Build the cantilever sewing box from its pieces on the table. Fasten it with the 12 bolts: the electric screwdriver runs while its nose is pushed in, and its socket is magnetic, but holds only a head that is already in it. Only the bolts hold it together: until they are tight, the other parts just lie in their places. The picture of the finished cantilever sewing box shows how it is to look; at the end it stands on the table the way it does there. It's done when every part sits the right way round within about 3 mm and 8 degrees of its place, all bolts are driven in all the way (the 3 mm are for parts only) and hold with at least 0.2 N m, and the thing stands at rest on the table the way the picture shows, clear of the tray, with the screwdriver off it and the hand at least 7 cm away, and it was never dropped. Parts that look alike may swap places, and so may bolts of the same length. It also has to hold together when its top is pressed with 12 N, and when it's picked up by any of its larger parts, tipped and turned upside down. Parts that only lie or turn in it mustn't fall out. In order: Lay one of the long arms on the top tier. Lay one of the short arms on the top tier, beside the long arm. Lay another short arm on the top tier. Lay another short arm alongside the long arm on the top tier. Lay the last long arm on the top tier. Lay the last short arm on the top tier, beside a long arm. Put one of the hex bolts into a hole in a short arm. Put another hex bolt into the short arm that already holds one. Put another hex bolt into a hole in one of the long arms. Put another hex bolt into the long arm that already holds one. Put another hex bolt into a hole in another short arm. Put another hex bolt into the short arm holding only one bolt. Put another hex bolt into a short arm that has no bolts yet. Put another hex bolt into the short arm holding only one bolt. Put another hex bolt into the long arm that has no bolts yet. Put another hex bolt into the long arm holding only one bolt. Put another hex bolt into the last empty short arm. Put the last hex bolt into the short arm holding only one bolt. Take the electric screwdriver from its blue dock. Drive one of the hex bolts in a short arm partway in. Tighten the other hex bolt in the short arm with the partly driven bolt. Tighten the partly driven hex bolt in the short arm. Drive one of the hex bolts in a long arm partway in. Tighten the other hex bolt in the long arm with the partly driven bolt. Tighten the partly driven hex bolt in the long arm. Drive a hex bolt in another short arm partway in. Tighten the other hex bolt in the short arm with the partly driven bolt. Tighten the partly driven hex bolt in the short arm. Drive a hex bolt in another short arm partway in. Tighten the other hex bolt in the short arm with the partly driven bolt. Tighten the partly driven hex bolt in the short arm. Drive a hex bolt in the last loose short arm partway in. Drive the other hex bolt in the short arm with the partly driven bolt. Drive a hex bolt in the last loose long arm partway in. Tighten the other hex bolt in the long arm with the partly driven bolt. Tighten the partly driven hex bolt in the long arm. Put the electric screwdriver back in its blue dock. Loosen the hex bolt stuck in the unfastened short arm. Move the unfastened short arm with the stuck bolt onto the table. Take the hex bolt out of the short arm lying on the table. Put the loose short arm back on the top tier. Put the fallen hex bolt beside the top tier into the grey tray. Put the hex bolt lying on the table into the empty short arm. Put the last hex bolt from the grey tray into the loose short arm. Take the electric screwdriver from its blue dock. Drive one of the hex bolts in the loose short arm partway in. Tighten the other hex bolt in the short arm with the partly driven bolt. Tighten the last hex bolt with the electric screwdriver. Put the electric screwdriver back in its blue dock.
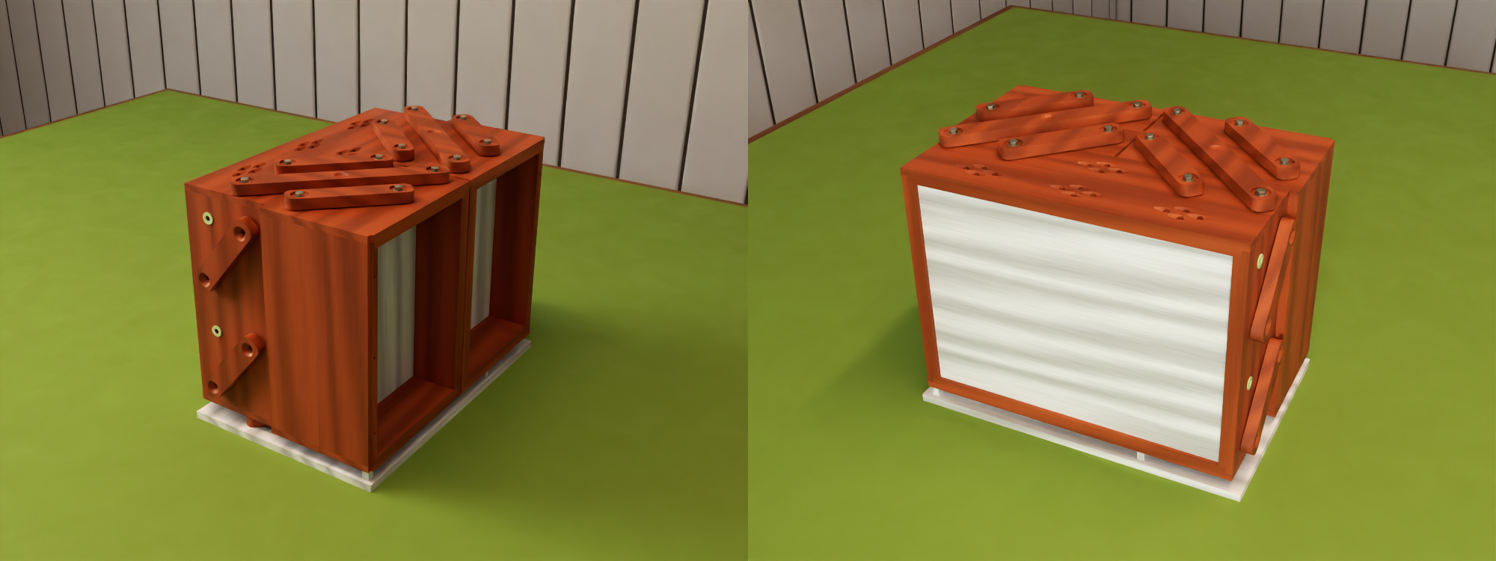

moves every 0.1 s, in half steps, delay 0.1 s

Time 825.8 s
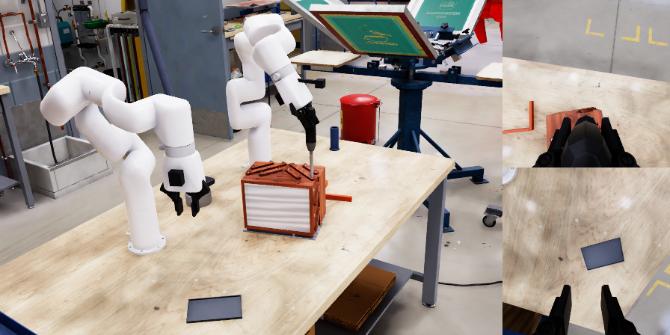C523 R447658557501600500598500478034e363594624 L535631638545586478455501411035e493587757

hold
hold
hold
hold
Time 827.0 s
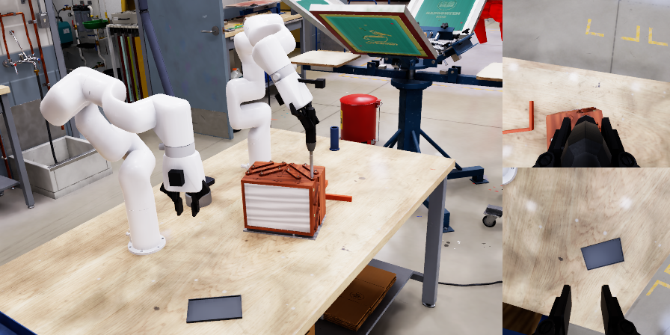C523 R447658557501600500598500478034e363594624 L535631638545586478455501411035e493587757

hold
hold
hold
hold
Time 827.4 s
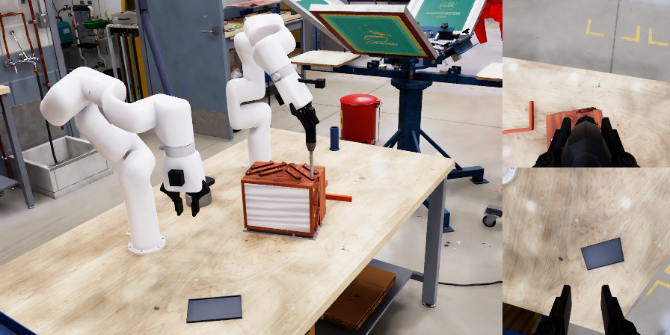C523 R447658557501600500598500478034e363594624 L535631638545586478455501411035e493587757

hold
hold
hold
hold
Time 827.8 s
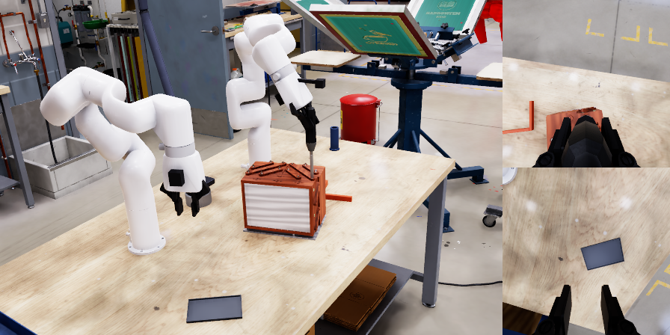C523 R447658557501600500598500478034e363594624 L535631638545586478455501411035e493587757

hold
hold
hold
hold
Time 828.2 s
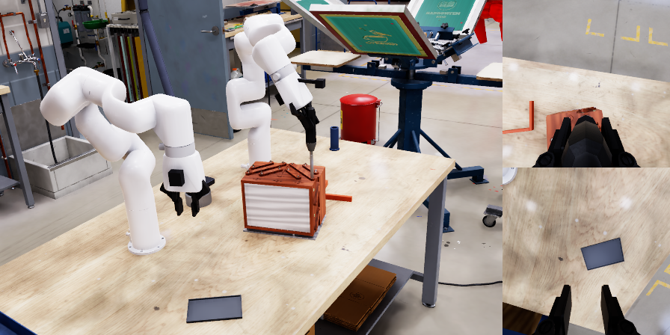C523 R447658557501600500598500478034e363594624 L535631638545586478455501411035e493587757

hold
hold
hold
hold
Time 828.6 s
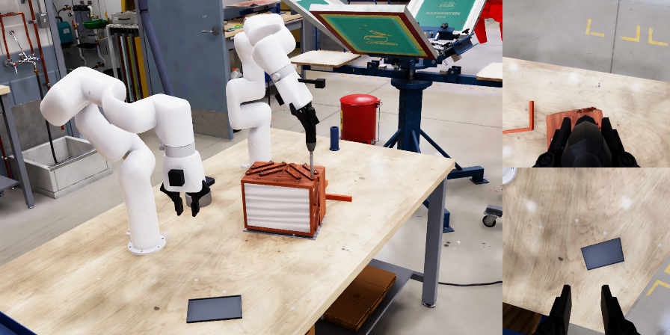C523 R447658557501600500598500478034e363594624 L535631638545586478455501411035e493587757

L500492500
L498482500
L500470502
L500464504
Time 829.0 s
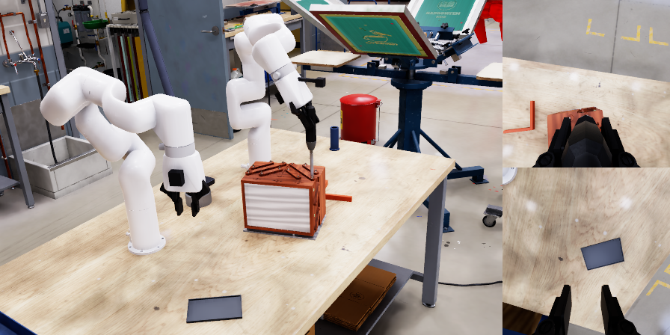C523 R447658557500600500598500478034e363594624 L535629638545586478455501411035e493587757

L510470523
L521478546
L527484554e478498544
L522492544
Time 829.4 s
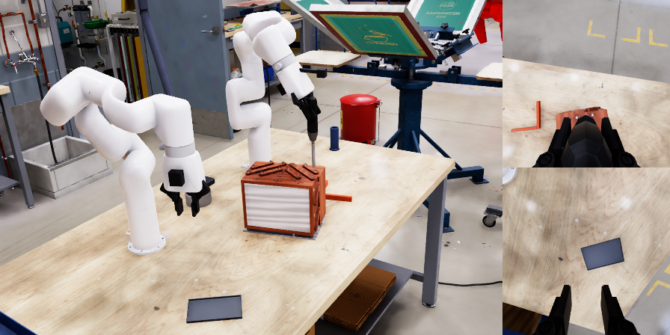C523 R447658557500600500598500478034e363594624 L538624644545586478455501411035e492586761

L510498525
hold
hold
L498498500
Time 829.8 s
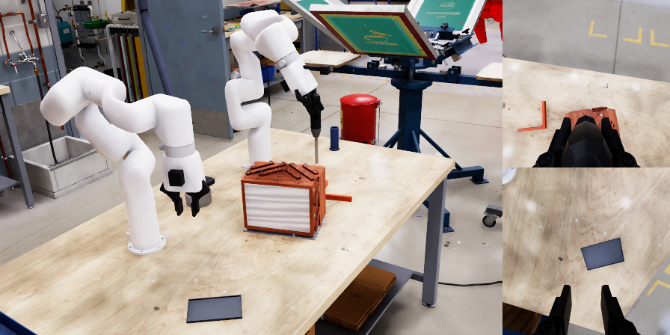C523 R447658557501600500598500478034e363594624 L540624649545586478455501411035e489586766

hold
hold
hold
L500498500
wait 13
L498500500
L498506502
L496512504
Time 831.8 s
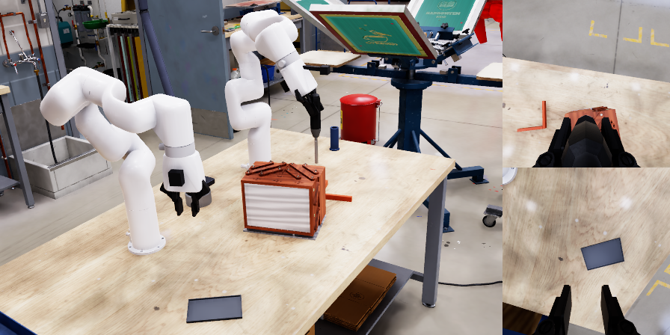C523 R447658557501600500598500478034e363594624 L540624649545586478455501411035e489586766

L496516504
L496516502
L498514502
L498510500
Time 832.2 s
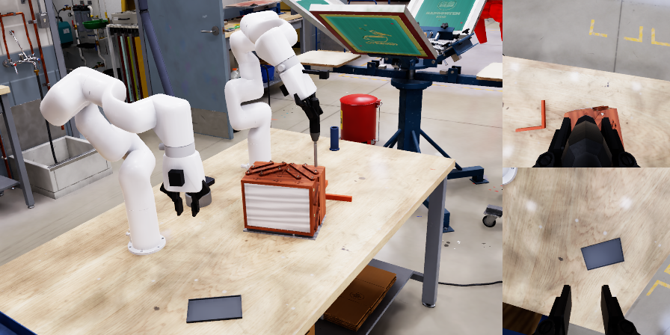C523 R447658557501600500598500478034e363594624 L539627649545586478455501411035e488586767

L500508500
L500506500
L500506502
L500502500
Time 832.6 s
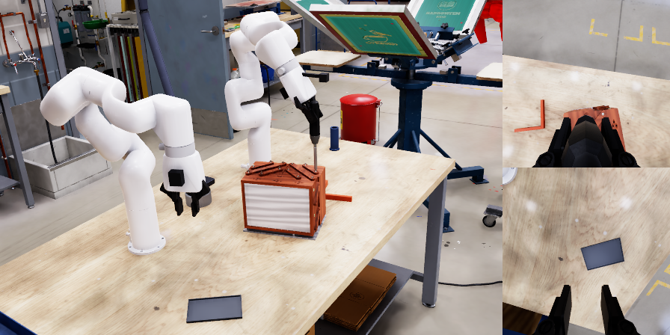C523 R447658557501600500598500478034e363594624 L539630649545586478455501411035e488587767

L500502500
L500504500
L500506500
L500508500
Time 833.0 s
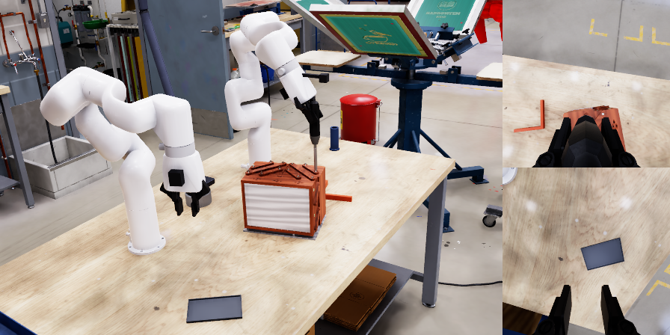C523 R447658557501600500598500478034e363594624 L539630649545586478455501411035e488587767

hold
hold
L500504500
hold
